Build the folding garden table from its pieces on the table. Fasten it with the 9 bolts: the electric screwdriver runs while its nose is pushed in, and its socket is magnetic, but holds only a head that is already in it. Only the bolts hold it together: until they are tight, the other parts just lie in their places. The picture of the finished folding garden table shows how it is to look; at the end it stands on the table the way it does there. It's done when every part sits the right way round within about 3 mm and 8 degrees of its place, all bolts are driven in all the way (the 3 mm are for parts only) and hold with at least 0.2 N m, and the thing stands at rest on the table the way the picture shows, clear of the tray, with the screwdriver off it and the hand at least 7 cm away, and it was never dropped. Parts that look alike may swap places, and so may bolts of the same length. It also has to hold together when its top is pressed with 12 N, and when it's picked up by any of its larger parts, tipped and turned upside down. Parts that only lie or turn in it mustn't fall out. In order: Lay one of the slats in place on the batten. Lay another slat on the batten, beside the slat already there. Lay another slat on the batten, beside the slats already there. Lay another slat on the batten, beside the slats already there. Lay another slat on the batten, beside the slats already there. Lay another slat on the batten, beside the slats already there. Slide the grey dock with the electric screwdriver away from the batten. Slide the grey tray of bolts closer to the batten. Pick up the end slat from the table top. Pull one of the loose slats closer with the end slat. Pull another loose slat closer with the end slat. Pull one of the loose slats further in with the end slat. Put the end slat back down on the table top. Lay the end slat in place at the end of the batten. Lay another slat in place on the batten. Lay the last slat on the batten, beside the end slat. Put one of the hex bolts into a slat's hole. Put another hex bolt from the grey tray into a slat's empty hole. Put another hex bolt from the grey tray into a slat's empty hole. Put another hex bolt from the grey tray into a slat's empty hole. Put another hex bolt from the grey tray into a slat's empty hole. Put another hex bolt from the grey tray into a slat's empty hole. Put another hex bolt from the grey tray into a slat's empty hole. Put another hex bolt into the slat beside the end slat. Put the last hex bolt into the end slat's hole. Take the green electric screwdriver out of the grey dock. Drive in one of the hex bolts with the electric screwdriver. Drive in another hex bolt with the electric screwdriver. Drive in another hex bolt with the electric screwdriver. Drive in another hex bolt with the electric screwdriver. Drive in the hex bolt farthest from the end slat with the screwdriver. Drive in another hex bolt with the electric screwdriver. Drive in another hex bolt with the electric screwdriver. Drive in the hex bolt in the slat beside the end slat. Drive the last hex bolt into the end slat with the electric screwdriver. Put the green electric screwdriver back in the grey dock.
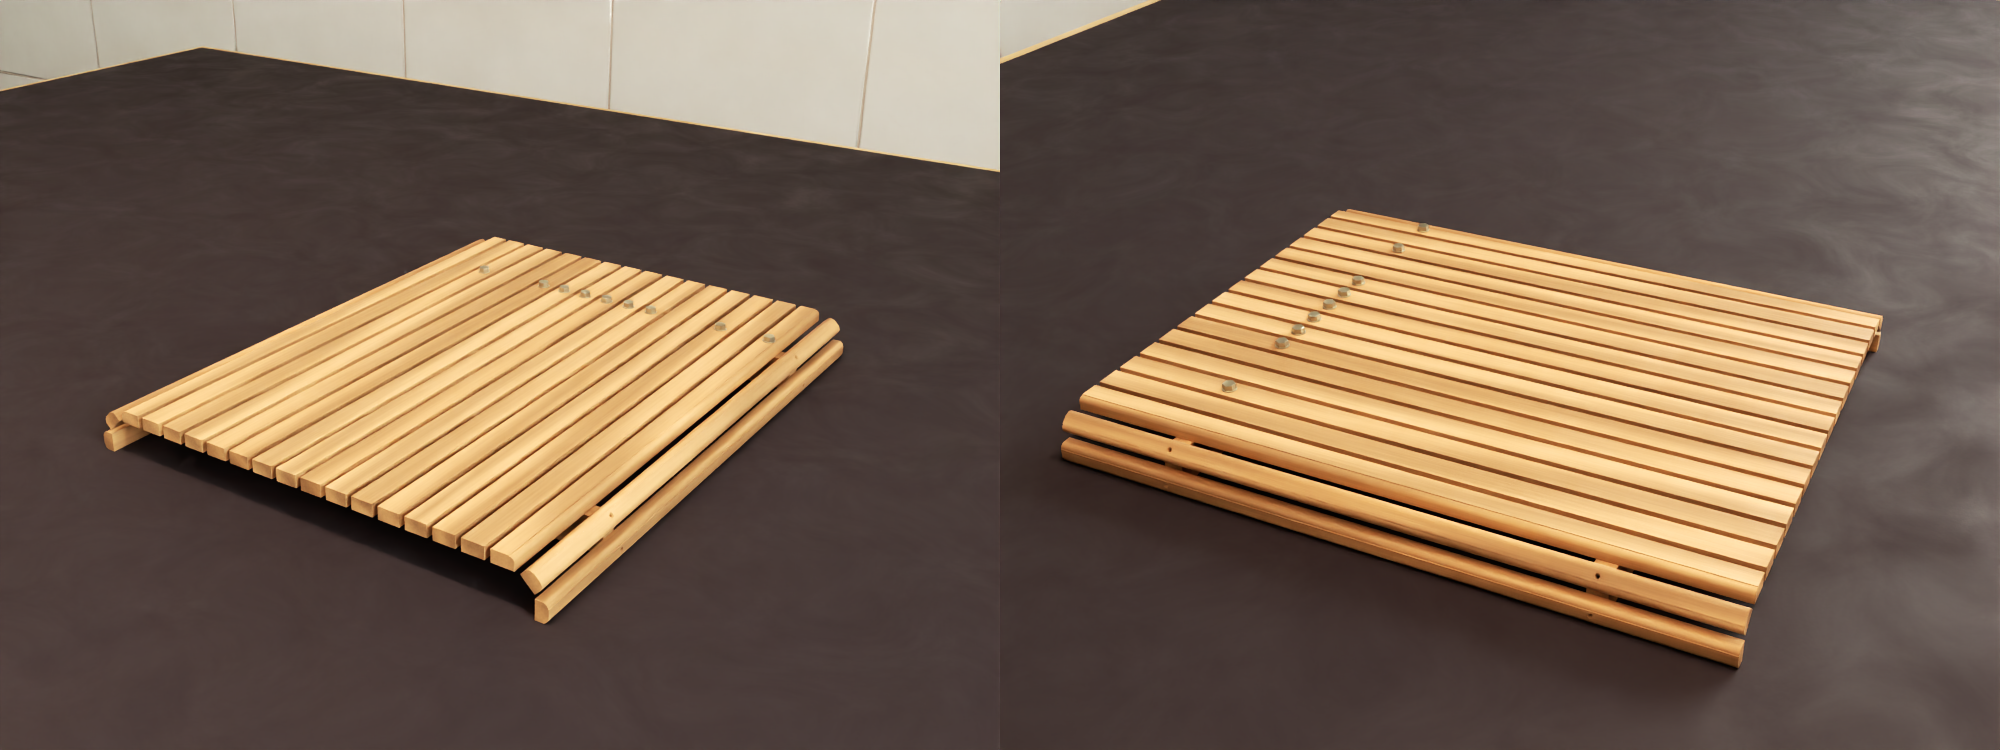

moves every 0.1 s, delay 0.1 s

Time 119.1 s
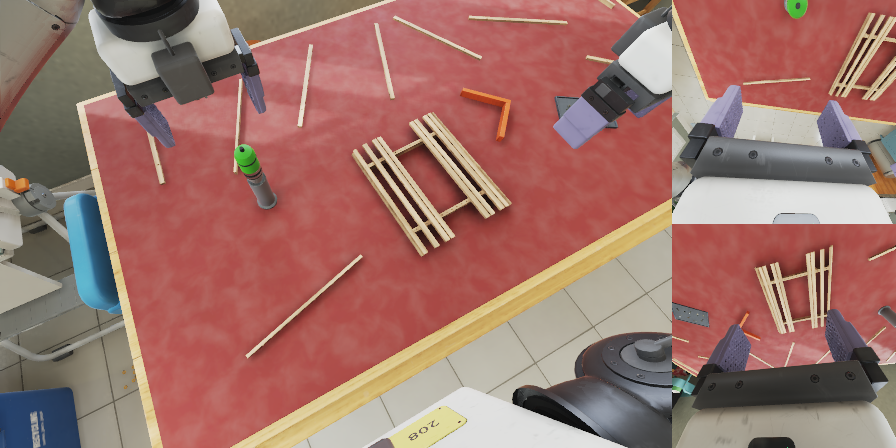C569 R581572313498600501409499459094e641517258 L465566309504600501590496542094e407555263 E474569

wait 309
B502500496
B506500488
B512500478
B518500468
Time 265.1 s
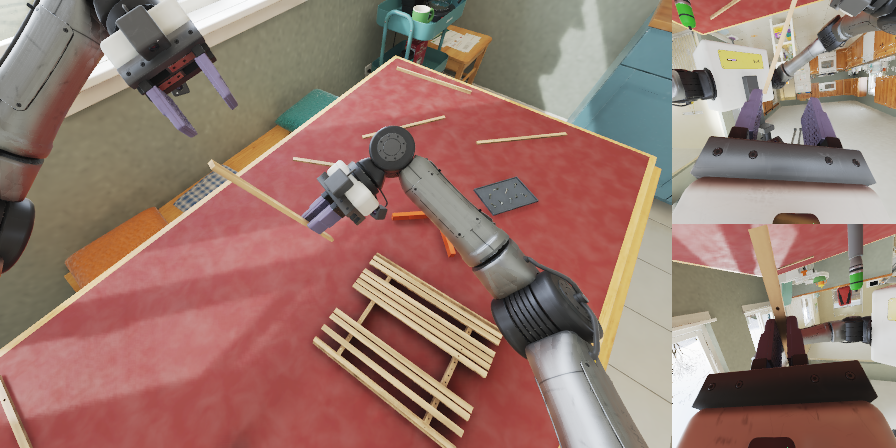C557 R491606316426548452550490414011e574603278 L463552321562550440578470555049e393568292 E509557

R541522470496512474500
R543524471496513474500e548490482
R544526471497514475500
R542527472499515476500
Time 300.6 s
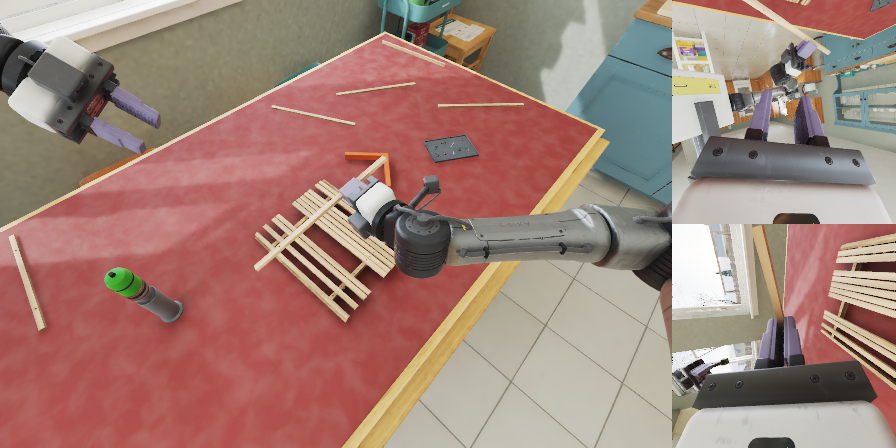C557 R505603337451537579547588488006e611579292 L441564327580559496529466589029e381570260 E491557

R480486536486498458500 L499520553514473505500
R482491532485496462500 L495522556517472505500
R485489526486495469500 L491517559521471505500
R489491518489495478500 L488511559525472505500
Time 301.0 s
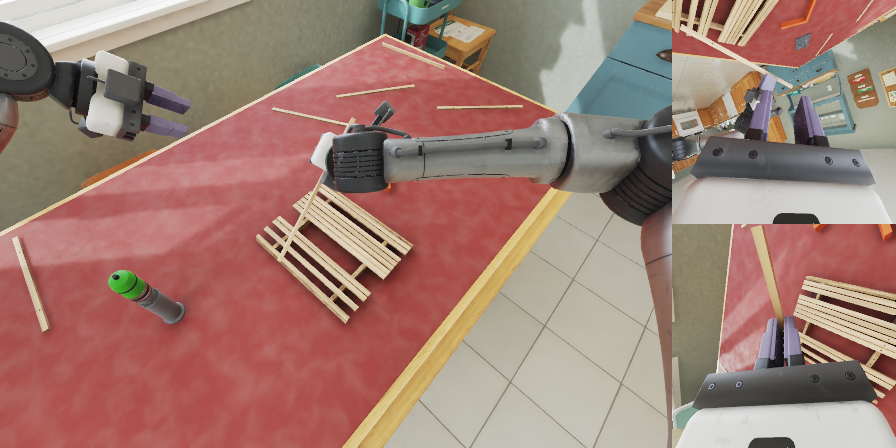C558 R497598349481572567587544478006e587551298 L441573347569561539497448586029e382572258 E491557

R493495511493496487500 L487505557529475505500
R498499504497498494500 L489498551533479504500
L493492543536483505500e505511504
L499485533538489505500
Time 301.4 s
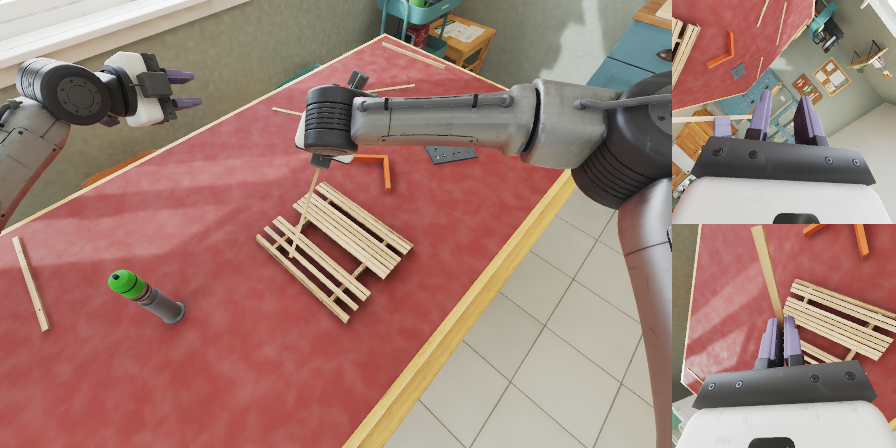C558 R495595353491580559594526479006e575545299 L436574370546538580477418552029e385576260 E491557

R500500500 L507481523539495506500
L516481512538502507500
L525485501536508509500
L533490490535513510500
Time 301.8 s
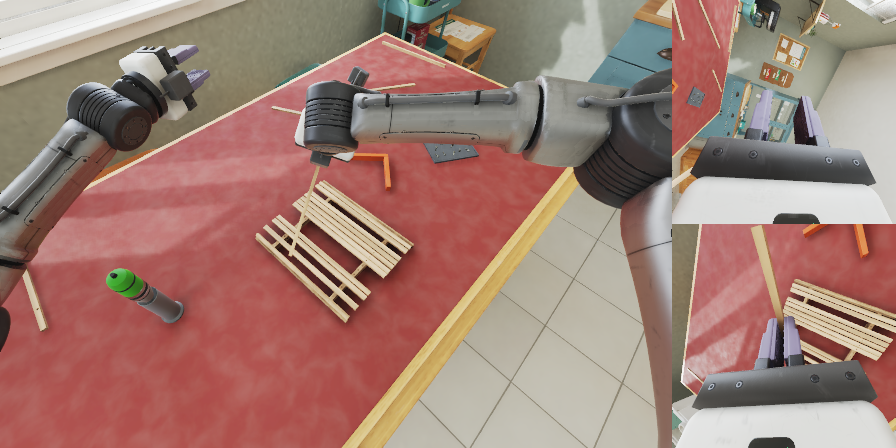C557 R495596356491580559594527479006e575547301 L440568380541495591484401501029e388584265 E491557

L541497481533518512500e502492504
Re499497499 L544505473528522513500
L545515468523524514500
L542521465518525515500
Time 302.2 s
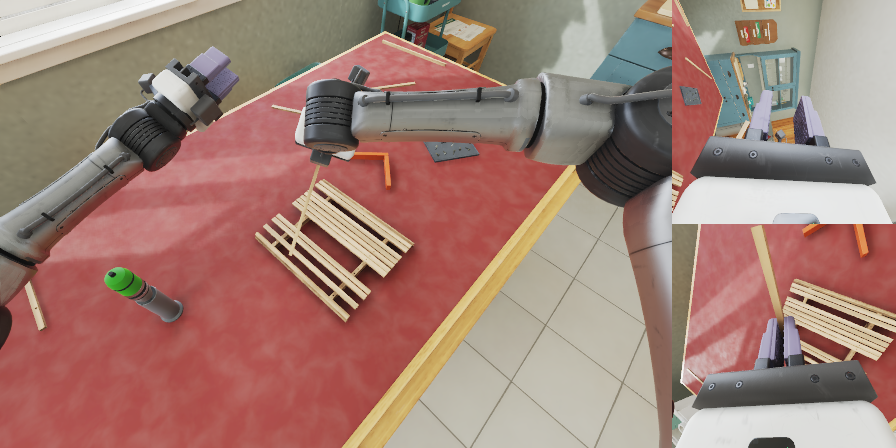C557 R495595356491580559594527479006e575546301 L457567372566468568496408461029e390581266 E491557

L540531464514525516500
L536534462511526517500
L532539462509525518500
L525543462506525519500
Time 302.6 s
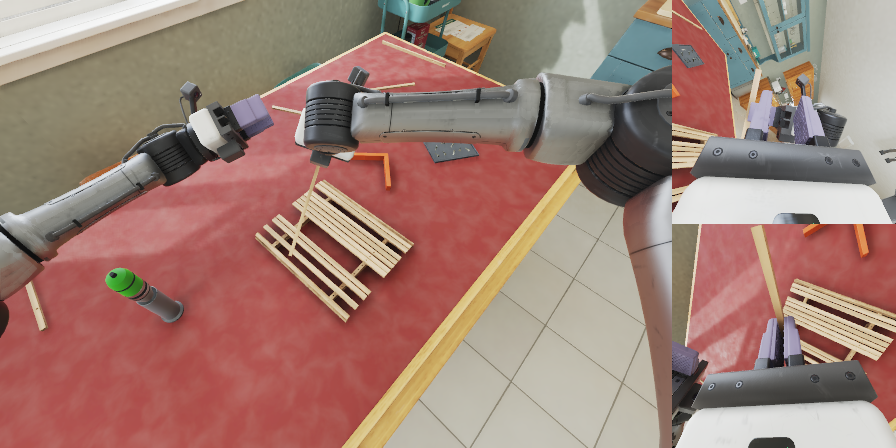C557 R495596356491580559594527479006e575546301 L472580356591476533499417444029e392577269 E491557

L520547463504524520500
L514547465502522520500
L509545467501521519500
L505543470500519518500
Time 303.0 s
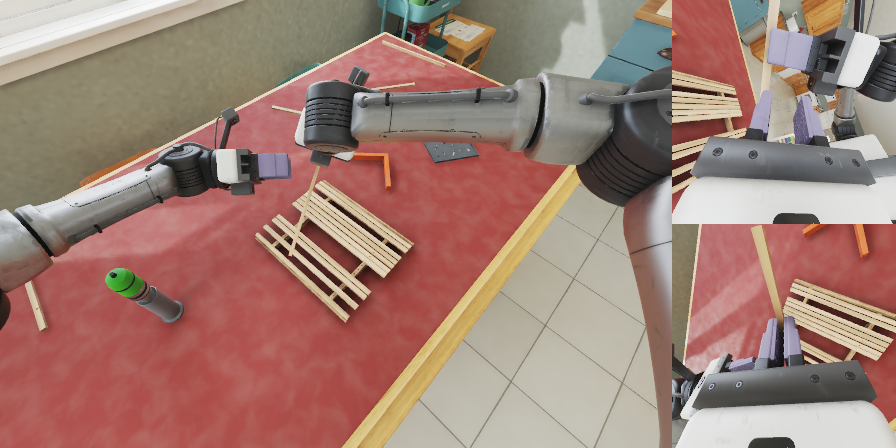C557 R495596356491580559594527479006e575546301 L480599341600502501502420440029e396573271 E491557

L504537474499516516500
L502527481499511512500
L501516489500507508500
L500508495500504504500
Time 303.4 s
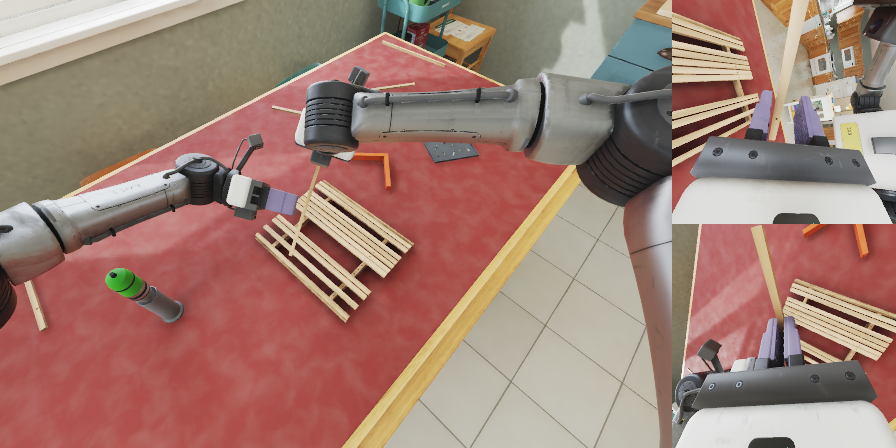C557 R495596356491580559594527479006e575546301 L481613331596521481505420440029e399570274 E491557

hold
L500500500
hold
hold
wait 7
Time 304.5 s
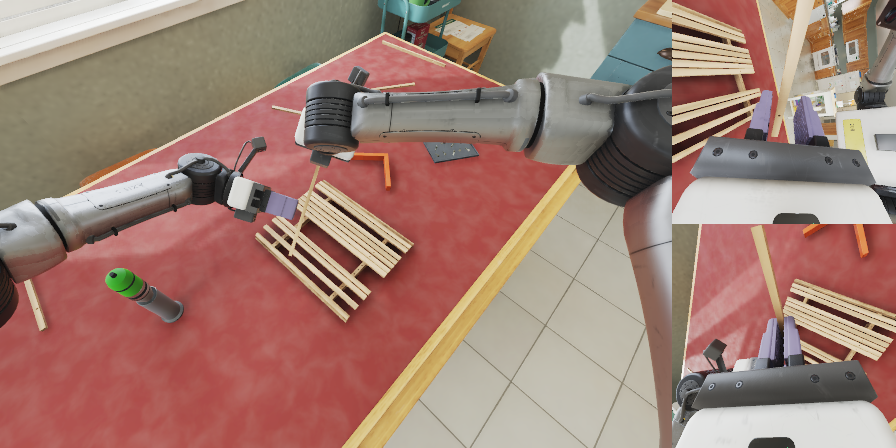C557 R495596356491580559594527479006e575546301 L481614331595523479506421439029e400570274 E491557

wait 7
L501500500500500500492
L502501500
L504502499
L507503499
L509503498
L508502498
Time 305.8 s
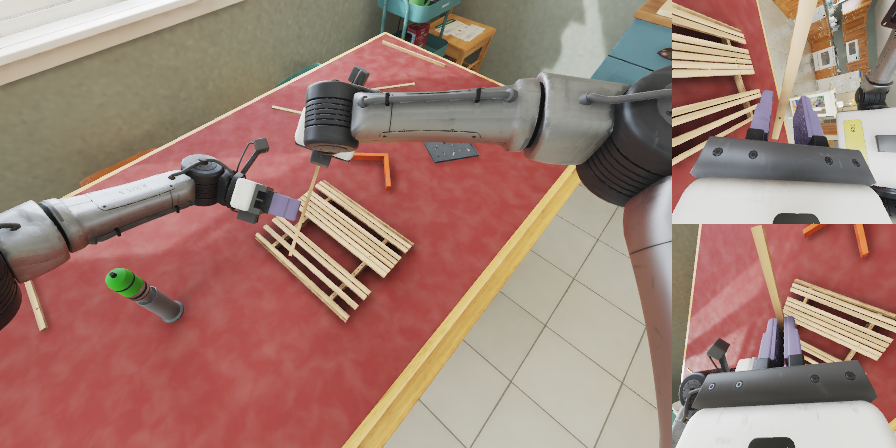C557 R495596356491580559594527479006e575546301 L483614331595523479506421440023e401570275 E491557

L505501499
L502501500
hold
L500500500500499500478
